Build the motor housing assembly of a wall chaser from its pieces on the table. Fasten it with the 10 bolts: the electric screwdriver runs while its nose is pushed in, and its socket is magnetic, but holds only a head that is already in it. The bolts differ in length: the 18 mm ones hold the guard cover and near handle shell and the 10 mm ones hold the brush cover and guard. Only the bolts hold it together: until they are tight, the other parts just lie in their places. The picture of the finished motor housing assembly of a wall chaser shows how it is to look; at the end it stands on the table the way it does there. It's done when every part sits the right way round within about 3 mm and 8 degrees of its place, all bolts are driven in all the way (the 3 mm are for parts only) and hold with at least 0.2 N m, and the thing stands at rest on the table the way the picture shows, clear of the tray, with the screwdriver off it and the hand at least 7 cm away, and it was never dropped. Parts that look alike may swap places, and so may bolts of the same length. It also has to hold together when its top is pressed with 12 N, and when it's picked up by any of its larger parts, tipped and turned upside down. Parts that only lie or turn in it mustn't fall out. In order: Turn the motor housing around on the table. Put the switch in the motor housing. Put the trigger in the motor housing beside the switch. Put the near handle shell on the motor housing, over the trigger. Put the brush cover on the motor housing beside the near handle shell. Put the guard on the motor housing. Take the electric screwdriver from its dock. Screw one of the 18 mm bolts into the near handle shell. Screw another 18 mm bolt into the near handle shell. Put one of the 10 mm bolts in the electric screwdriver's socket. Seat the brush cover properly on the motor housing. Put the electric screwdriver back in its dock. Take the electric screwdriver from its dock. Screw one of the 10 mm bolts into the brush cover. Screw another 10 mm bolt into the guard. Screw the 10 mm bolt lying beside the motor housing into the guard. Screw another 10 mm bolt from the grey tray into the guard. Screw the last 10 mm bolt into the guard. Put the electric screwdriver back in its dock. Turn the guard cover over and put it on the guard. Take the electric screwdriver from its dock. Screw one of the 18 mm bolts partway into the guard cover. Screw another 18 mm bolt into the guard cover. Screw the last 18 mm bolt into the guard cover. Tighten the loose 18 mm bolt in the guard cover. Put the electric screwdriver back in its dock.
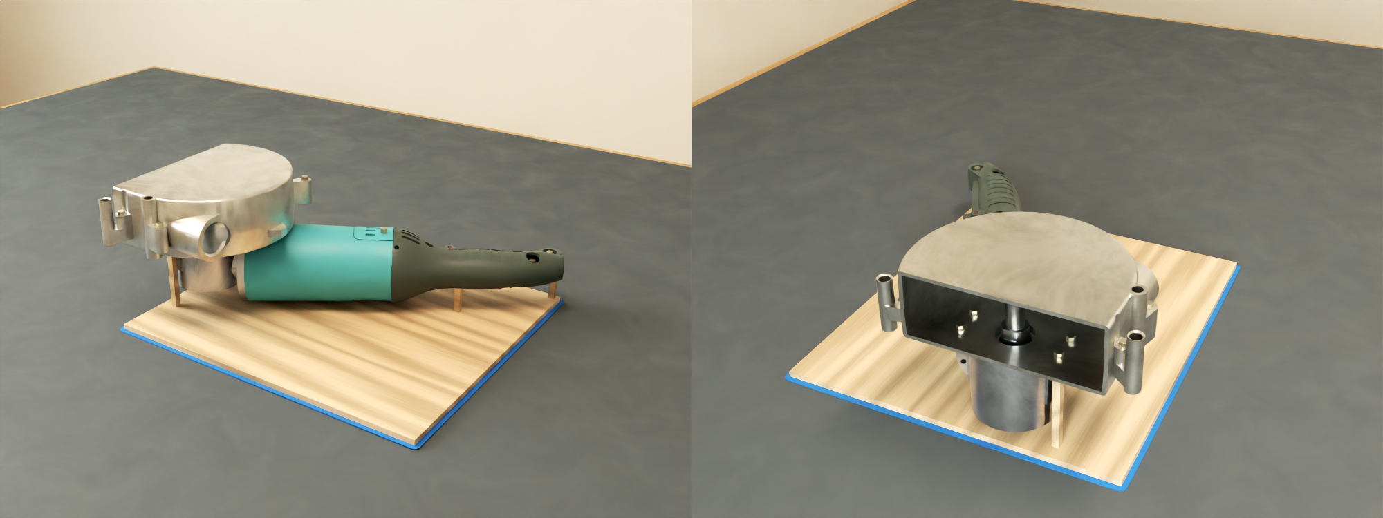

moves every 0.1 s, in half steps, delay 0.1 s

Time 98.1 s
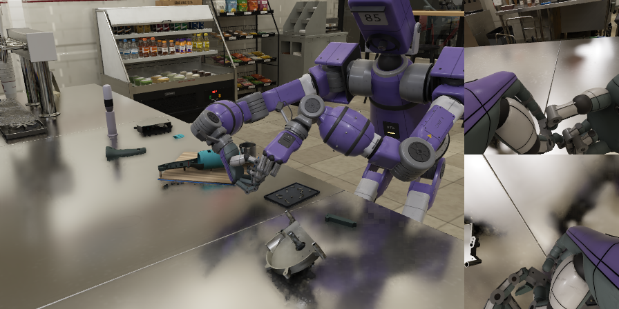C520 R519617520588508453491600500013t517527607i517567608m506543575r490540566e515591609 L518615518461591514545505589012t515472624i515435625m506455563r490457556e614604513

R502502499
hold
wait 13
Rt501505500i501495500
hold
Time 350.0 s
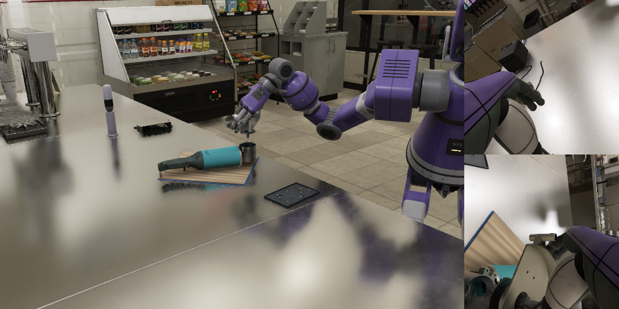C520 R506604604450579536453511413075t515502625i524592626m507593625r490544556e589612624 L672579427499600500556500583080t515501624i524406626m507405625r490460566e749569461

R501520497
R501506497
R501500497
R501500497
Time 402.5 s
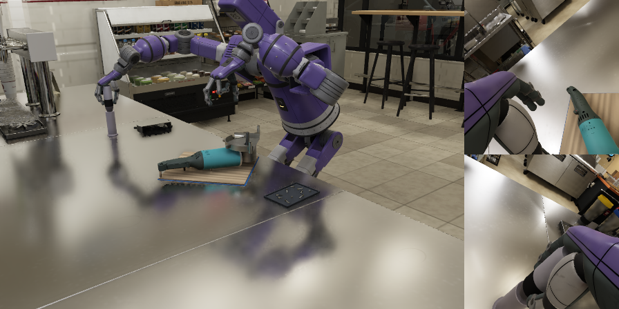C520 R362605713497600499403496477032t515523624i524570626m506571625r490540566e442549771 L491579595499600500590500544080t515501624i524406626m507405625r490460566e575570586

Rt503529491i498481495m500486496
Rt503529490r500500497
Rt503529490r500500497
Rr500500497
Rr500500497
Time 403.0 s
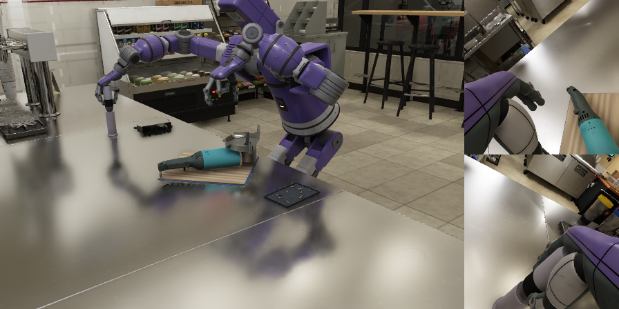C520 R362605713497600499403496477030t515524624i524568626m506569625r490540562e442549771 L491579595499600500590500544080t515501624i524406626m507405625r490460566e575570586

Rr500500497
hold
Rr500501498
Ri497482494r500501498
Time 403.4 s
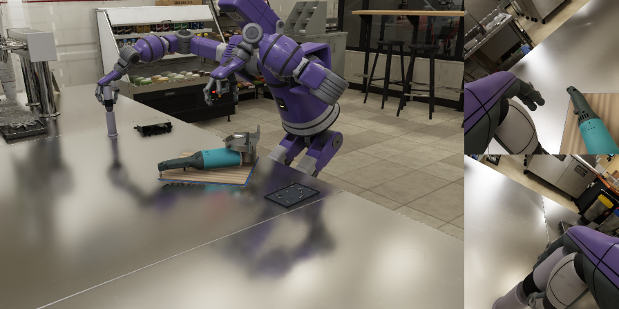C520 R362605713497600499403496477030t515524624i524568626m506569625r490541558e442549771 L491579595499600500590500544080t515501624i524406626m507405625r490460566e575570586

hold
Rr500501499
hold
Rr500502499
hold
Rt504529490m499488495
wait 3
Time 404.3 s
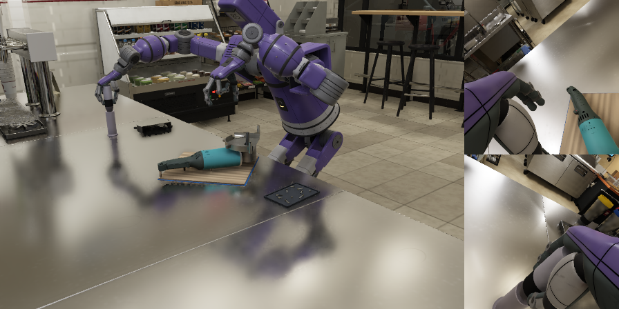C520 R362605713497600499403496477030t515524624i524568626m506569624r490544556e442549771 L491579595499600500590500544080t515501624i524406626m507405625r490460566e575570586

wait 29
Rm501488495
hold
Rt503529490
hold
hold
hold
hold
hold
Rt504529490
hold
hold
hold
hold
hold
hold
hold
hold
hold
hold
hold
hold
hold
hold
hold
hold
hold
hold
hold
hold
hold
hold
hold
hold
hold
Rt505529490
hold
hold
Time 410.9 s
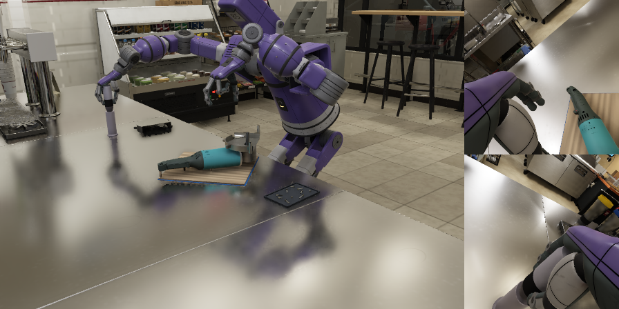C520 R362605713497600499403496477030t515524624i524568626m507569624r490544556e442549771 L491579595499600500590500544080t515501624i524406626m507405625r490460566e575570586

Rt504529490
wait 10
R500494500
R499482498
R499458498
R501430497
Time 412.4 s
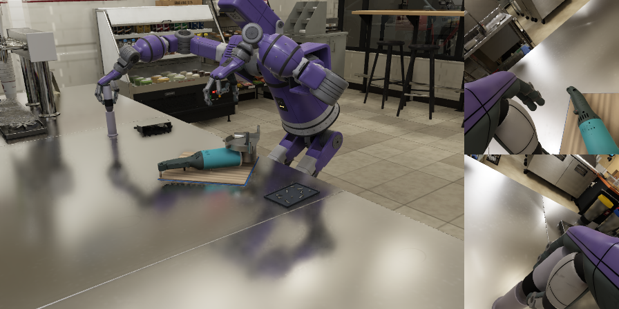C520 R362603713497600499403497477030t517524624i524568626m507569624r490544556e442548771 L491579595499600500590500544080t515501624i524406626m507405625r490460566e575570586

R499406498
R501396502m499488496
R512396498498500501500
R531416486t502529490
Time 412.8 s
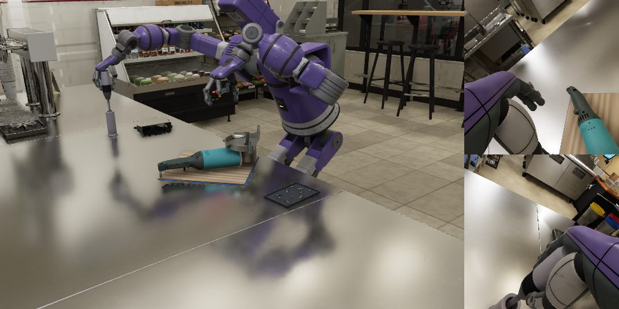C520 R362583713497600498403496477030t517524624i524568626m506569624r490544556e444541770 L491579595499600500590500544080t515501624i524406626m507405625r490460566e575570586

R555444476
R576476470
R580492469
R566500471
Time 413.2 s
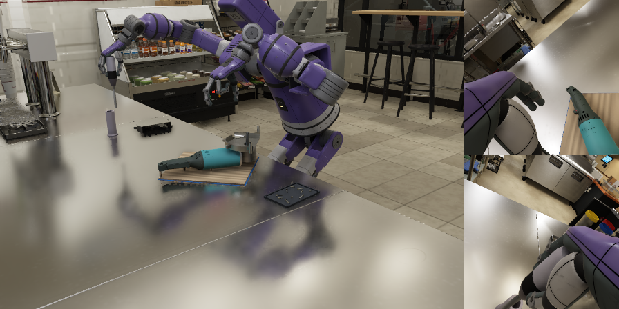C520 R375574708496600498403496477029t517524624i524568626m506568625r490544556e448537774 L491579595499600500590500544080t515501624i524406626m507405625r490460566e575570586

R547500478
Rt501529490
hold
R500498500
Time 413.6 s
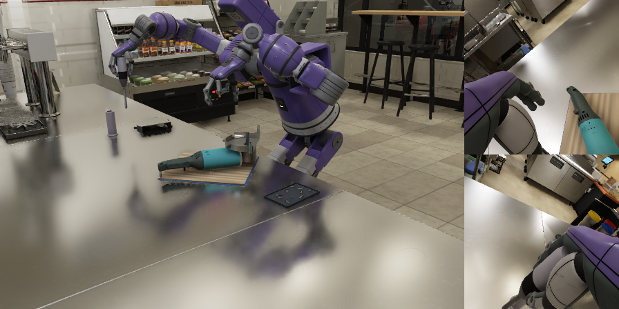C520 R383574704496600498403496477029t516524624i524568626m506569625r490544556e449536775 L491579595499600500590500544080t515501624i524406626m507405625r490460566e575570586

hold
Rm500488495
R500498500
R499498498 L500498500
R501488496e502486495 L500490500e492504501
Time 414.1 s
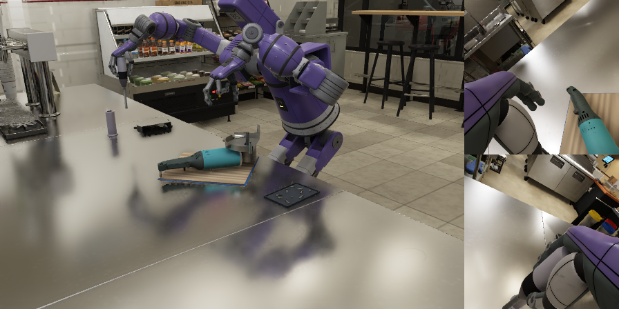C520 R383574704496600498403496477029t516524624i524568626m506569625r490544556e449536775 L491579595499600500590500544080t515501624i524406626m507405625r490460566e575570586

R503470497e509460495 L503474501
R502452499e513436495 L503458501e482486504
R502442499498500501500e515424494 L503446501
R500442500e513424495 L500446500500500500500
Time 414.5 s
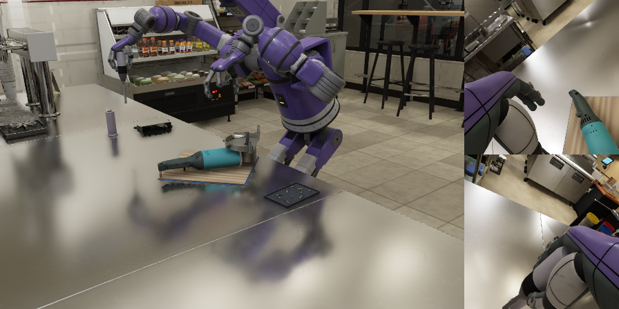C520 R383567704496600498403496477029t516524624i524568626m506569625r490544556e450529774 L491572595499600500590501544080t515501624i524406626m507405625r490460566e572568587

R500442500e511424494 L500442500e482470509
R500450500e507432495 L500452500e476482511
R500462500e503446497 L497466499
R500480500e501464497 L499480498e488494509
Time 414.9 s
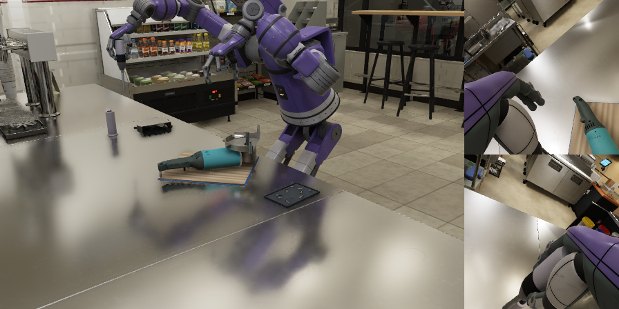C520 R383554704496600497403496477029t516524624i524568626m506569625r490544556e454511772 L491560595499600500590501544080t515501624i524406626m507405625r490460566e568560588

R500494500 L500496500
R499502498502500499500t501529490
R500498500
hold
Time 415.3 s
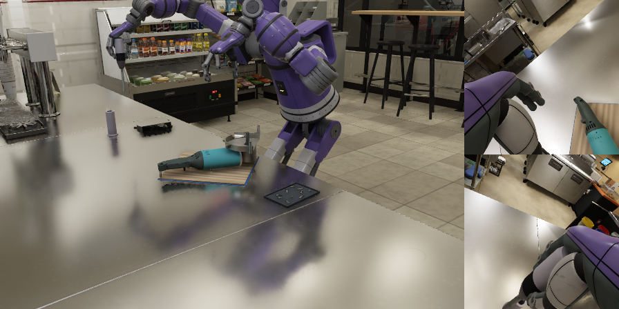C520 R383555704497600498403496477029t515524624i524568626m506569625r490544556e454509771 L491560595499600500590501544080t515501624i524406626m507405625r490460566e567561589

hold
Rt503529490
hold
hold
B499505500
